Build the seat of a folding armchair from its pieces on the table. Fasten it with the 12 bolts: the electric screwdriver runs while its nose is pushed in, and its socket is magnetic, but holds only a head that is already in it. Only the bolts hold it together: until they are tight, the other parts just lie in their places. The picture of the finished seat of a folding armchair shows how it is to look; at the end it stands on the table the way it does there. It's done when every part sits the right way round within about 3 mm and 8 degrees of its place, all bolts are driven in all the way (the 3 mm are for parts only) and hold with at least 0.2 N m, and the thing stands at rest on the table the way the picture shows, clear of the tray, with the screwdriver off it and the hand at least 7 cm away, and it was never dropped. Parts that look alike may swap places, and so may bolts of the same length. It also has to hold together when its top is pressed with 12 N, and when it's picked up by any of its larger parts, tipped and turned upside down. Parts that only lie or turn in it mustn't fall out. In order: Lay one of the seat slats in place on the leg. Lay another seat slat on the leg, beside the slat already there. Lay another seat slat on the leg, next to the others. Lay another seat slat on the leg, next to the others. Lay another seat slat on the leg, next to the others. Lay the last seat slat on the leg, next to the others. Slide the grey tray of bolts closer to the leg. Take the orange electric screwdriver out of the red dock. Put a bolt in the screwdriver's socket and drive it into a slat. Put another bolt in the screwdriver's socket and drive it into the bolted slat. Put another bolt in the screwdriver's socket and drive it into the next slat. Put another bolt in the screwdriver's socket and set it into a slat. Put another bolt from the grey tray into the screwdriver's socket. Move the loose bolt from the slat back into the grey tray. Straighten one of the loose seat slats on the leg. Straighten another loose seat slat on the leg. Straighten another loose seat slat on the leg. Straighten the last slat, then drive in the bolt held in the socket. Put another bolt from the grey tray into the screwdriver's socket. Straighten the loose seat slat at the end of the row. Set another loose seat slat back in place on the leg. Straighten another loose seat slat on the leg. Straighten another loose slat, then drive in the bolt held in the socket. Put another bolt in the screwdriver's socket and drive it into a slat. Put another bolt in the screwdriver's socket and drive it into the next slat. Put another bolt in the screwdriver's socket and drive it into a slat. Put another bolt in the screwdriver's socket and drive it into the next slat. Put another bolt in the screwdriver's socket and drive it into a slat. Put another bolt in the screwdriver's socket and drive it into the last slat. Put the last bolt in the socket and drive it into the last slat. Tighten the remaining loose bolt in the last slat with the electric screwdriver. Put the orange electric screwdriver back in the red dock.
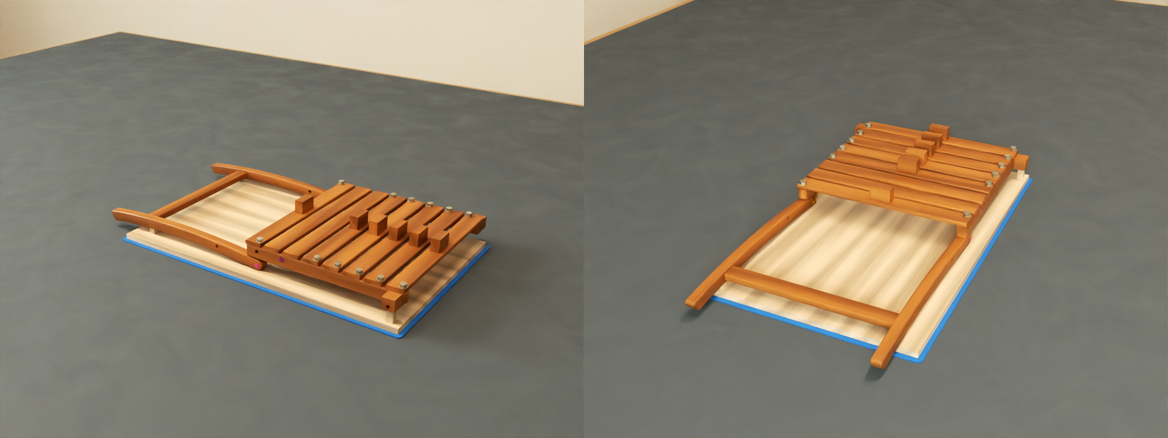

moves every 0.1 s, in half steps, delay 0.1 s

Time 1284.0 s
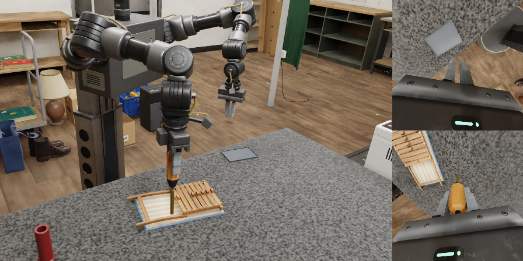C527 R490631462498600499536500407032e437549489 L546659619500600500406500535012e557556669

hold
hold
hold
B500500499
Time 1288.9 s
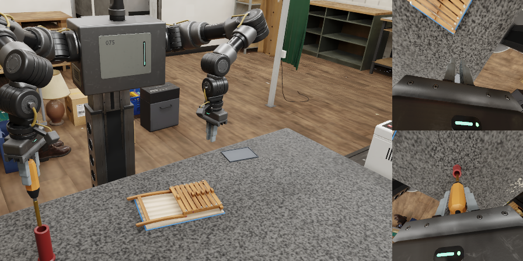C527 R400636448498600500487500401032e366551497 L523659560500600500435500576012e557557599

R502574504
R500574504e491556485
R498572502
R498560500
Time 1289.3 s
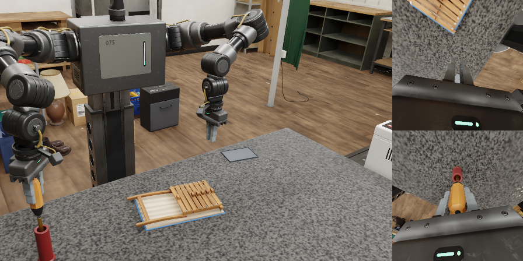C527 R401653448498600500487500401032e365563494 L523659560500600500435500576012e557557600

R498546500
R500530502e496528496
R500522502
R500518502
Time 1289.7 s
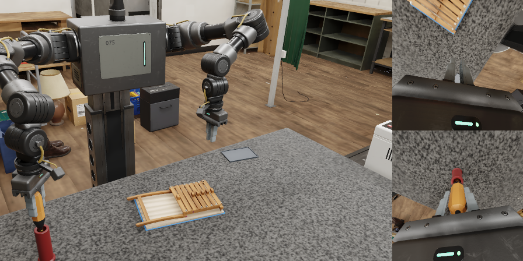C527 R401660448498600500487499401032e365568493 L523659560500600500435500576012e557557599

R502516502
R502510500
R502504500
hold
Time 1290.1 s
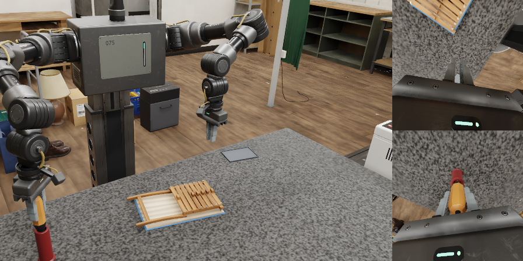C527 R401664448498600500487500401032e365571492 L523659560500600500435500576012e557557600

hold
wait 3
R500502500
R500508500500500500531
R500508502
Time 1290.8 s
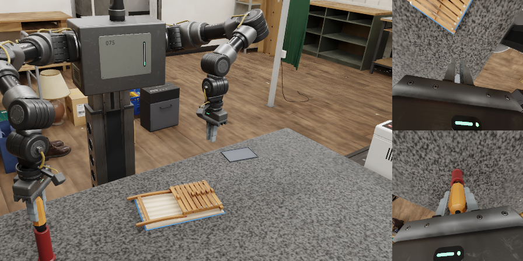C527 R401664448499600500487500401032e365572492 L523659560500600500435500576012e557557600

R498504500
hold
hold
hold
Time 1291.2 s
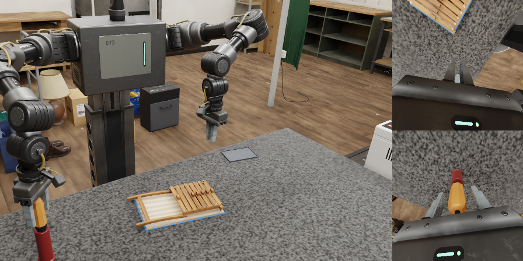C527 R401665448498600500487500401063e365572492 L523659560500600500435500576012e557557600

R500498502
R500490502
R502480502
R502460502
R502440502
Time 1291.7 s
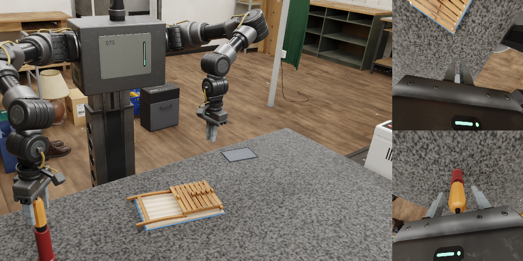C527 R401663449498600500487499401063e365570493 L523659560500600500435500576012e557557600

R500422502
R498414504500500498500
R498416502
R500426500
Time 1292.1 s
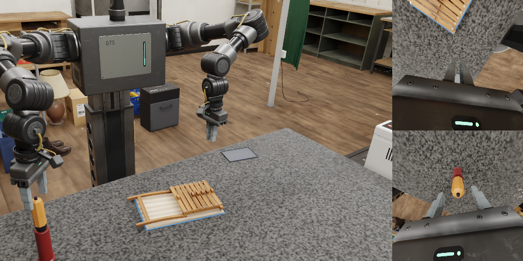C527 R401647449499600499487499401063e363560495 L523659560500600500435500576012e557557600

R502446498
R502464498
R502482500
hold
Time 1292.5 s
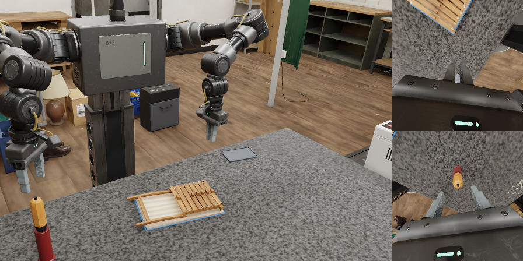C527 R401637449500600500487499401063e364556496 L523659560500600500435500576012e557557600

hold
hold
hold
hold
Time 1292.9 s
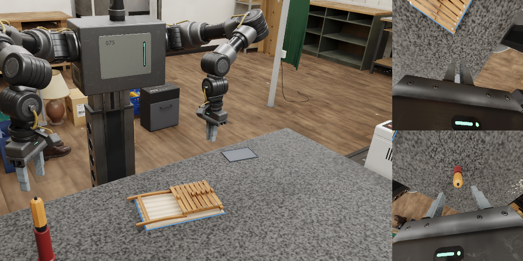C527 R401637449499600500487500401063e364556496 L522659560500600500435500576012e557557600

hold
hold
hold
hold
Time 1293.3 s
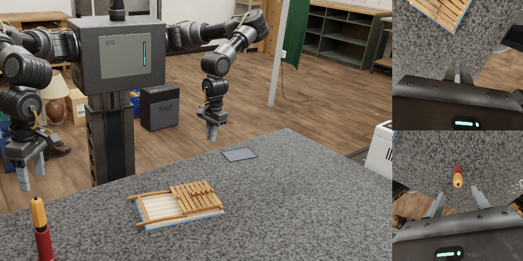C527 R401637449499600500487500401063e364556496 L523659560500600500435500576012e557557600

hold
hold
hold
hold
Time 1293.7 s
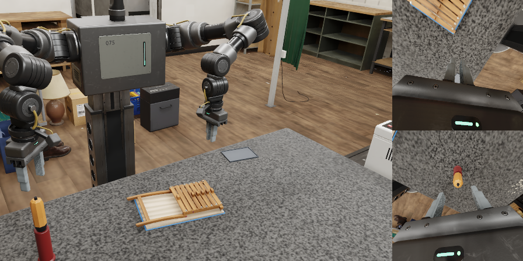C527 R401637449499600500487500401063e364556496 L523659560500600500435500576012e557557600

done
